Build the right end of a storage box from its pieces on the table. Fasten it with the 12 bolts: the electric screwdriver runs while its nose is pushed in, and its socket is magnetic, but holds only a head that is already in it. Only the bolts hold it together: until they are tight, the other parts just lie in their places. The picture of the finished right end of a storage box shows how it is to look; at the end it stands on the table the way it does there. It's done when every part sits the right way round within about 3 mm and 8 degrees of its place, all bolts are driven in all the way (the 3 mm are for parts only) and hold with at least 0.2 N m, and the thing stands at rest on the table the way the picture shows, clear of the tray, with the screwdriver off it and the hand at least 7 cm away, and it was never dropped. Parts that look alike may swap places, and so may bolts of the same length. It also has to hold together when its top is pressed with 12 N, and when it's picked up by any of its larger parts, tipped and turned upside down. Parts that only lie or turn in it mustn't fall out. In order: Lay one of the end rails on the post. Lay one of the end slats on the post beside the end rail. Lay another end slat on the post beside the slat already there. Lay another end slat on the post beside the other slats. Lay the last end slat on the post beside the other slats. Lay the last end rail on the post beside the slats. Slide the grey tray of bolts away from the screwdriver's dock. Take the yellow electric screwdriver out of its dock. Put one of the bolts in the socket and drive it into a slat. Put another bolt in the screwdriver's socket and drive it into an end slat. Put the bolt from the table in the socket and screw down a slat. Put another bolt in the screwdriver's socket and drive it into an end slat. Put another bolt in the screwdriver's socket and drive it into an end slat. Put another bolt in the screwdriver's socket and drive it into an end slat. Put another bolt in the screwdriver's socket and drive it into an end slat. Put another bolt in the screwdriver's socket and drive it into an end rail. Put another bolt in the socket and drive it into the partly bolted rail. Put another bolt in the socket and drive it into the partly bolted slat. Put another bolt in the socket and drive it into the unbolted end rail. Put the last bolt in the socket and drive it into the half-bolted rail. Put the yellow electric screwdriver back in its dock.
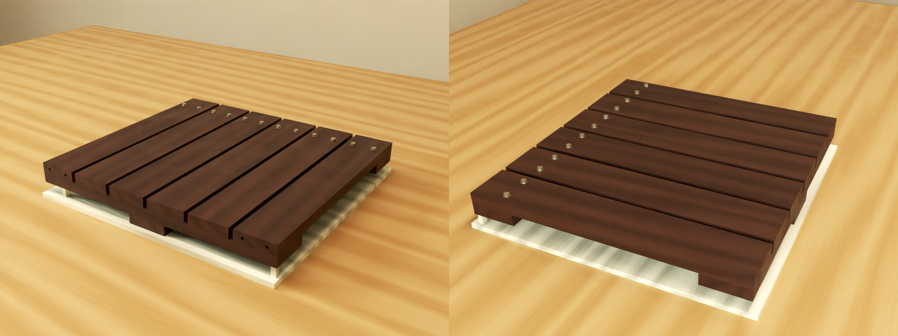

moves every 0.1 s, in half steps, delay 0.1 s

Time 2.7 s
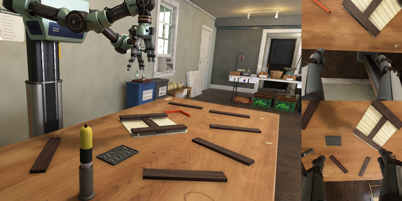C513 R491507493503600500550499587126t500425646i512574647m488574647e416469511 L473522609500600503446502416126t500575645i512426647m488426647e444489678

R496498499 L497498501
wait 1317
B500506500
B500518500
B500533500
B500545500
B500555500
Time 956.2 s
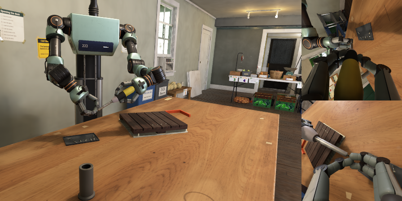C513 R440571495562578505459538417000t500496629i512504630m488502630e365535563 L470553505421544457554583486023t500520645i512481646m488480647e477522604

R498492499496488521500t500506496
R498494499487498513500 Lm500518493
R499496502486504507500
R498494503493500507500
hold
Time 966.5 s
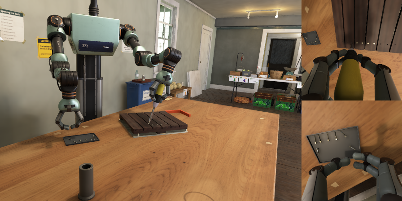C513 R412591488496600502409498458005t500489629i512510630m488511630e373529558 L515555520471595488591532527023t500520645i512481646m488480647e488508598

hold
hold
hold
hold
hold
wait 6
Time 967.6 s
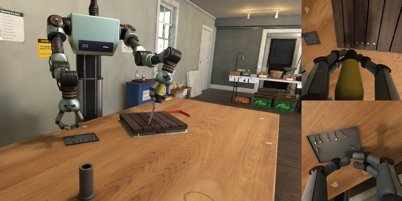C513 R412591488496600502409498458005t500489629i512510630m488511630e373529558 L515555520471595488591532527023t500520645i512481646m488480647e489508598

hold
hold
hold
hold
hold
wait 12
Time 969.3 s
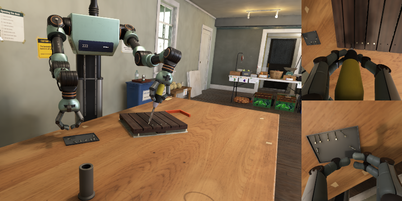C513 R412591488496600502409498458005t500489629i512510630m488511630e373529558 L515555520471595488591532527023t500520645i512481646m488480647e488508598

hold
hold
hold
hold
hold
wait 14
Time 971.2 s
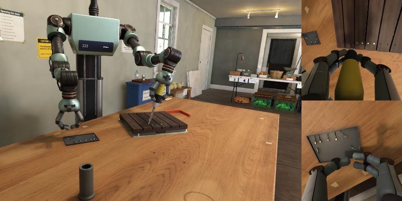C513 R412591488496600502409498458005t500489629i512510630m488511630e373529558 L515555520471595488591532527023t500520645i512481646m488480647e488508598

hold
hold
hold
hold
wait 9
R499500502499498502500
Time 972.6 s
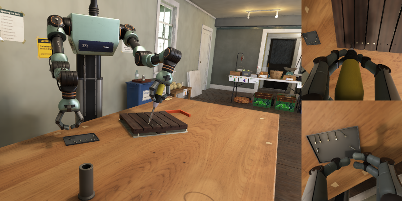C513 R412591488496600502409498458005t500489629i512510630m488511630e373529558 L515555520471595488591532527023t500520645i512481646m488480647e488508598

R498516499497496505500 L495500504498500499500
R498532496494494508500 L493504507
R496540495495494511500 L493504507499500497500
R498538496496494509500 L495502504
R498528499 L496500502
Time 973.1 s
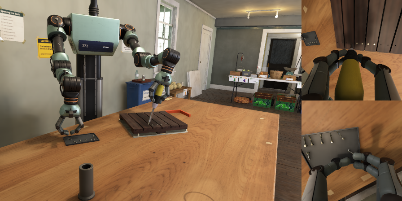C513 R411598486490599499411491455005t500488629i512510630m488511630e376528557 L514556520472595487591531527023t500520645i512481646m488480647e487510599

R499518502 L498500503
R497510501
R497508501t500505500i500495500m500495500 L502498504
L504496505
R499500502t500505500i500495500 L505496503t500478490
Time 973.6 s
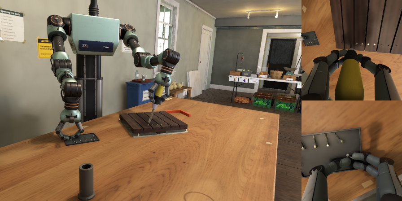C513 R411603486489599499412490454000t500492629i512507631m488508630e377526556 L515557520472595487591531527023t500520645i512481646m488480647e488510599

Rt500499500i500499500m500499500 L502496504
Rt500503498i500497498m500497498 L499496504501500496500
Rt500504498i500496498m500496498 L490494501502500489500
Rt500505498i500496498 L482494498504500486500
Rt500502499i500498499m500498499 L476494496506500484500
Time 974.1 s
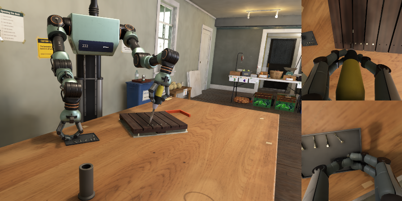C513 R411603486489599499412489454000t500495628i512504629m488504629e377526556 L513556520477597489593525528023t500521645i512481646m488480647e485511598

Ri500499500 L474494495506500484500
Rt500501499 L471494493505500482500
Rm500499500 L471496493505500482500
R499492502 L474496495506500484500
R499484502t500502499 L479494496504500486500
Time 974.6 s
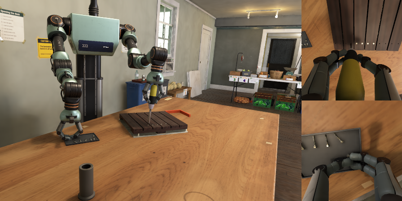C513 R411603486489599499412489454000t500494628i512504630m488504630e377526556 L507556518492599493595510528023t500521645i512481646m488480647e476513596

R499470502 L486494500504500491500
R499460504 L490496501
R498454503
R498458503i500498499 L498496503
R496474502
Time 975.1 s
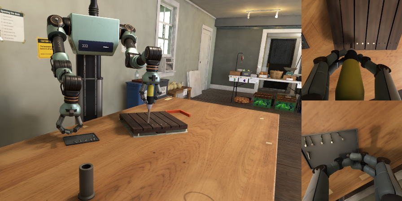C513 R411594486489599498412490454000t500495628i512504630m488504630e376528557 L505556517496600495596505529023t500521645i512481646m488480647e473512595

Rt500503499m500498499
Rt500503498i500497499
Rt500504498m500497499
R501496503t500504497i500496498m500497498
Rt500505497m500496498
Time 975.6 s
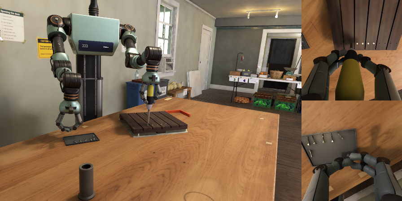C513 R411593486489599499412489454000t500495629i512504630m488504630e376528557 L505556517496600495596505529023t500521645i512481646m488480647e473513595

Ri500495498
Rt500506496i500495497m500496498
hold
hold
Rm500496498 Li500517494
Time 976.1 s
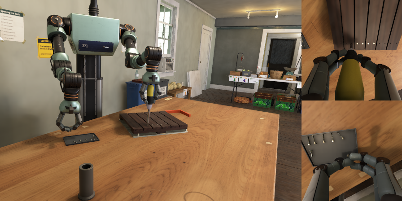C513 R411593486489599499412489454000t500495629i512504630m488503629e376528557 L505556517496600495596505529023t500521645i512481646m488480647e473513595

Rt500507496i500494497
hold
hold
Rt500506496i500495497
Rt500505496
hold
Rt500506496i500494497
hold
Rt500507495m500495497
hold
Rt500506496m500496498
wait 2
Ri500495497
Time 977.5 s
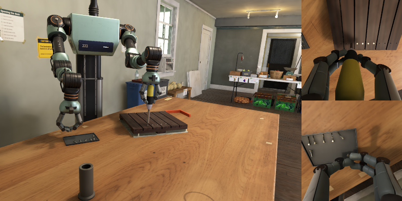C513 R411593486489599499412489454000t500496629i512504630m488503630e376528558 L505556517496600495596505529023t500521645i512481646m488480647e473513595

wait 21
Lt500479491i500516494m500517494
L499496502504500498500t500484494i500512496m500513496
L499498502509500497500t500487495i500509497m500510496
L499498502508500498500t500490497i500507498m500509498
L498500503504500501500t500491497i500506498m500508498
Lt500492497i500506498m500507498
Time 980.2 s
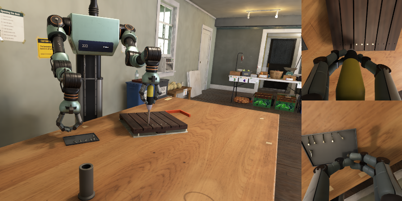C513 R411593486489599499412490454000t500496629i512504630m488503630e376528558 L505556517497600500596503529024t500521646i512480647m488479647e473510593

L499498504t500493498i500505499m500506498
L499498504
L499500504t500494498
Li500504498m500505498
L499500502t500495499i500504499m500504499
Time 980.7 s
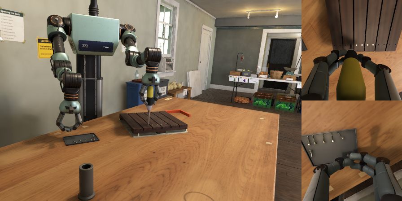C513 R411593486489599499412490454000t500496629i512504630m488503630e376528558 L505557517497600500596503529025t500522646i512480647m488479647e474509593

L498500503t500498500i500501500m500502500
Lt500501500i500499500m500499500
Lt500502500i500498500m500498500
hold
hold
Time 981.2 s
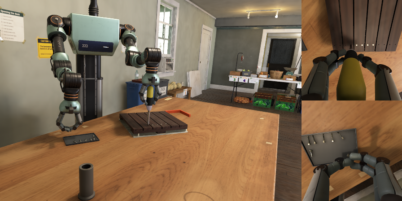C513 R411593486489599499412490454000t500496629i512504630m488503630e376528557 L504557517497600500596503529029t500524646i512479647m488477647e474509593

hold
hold
L501498503
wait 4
Lt500493499i500506500m500505500
hold
Lt500496500i500503500m500505500
L498502503t500494498i500505498m500505499
L499508502t500485494i500511495m500511496
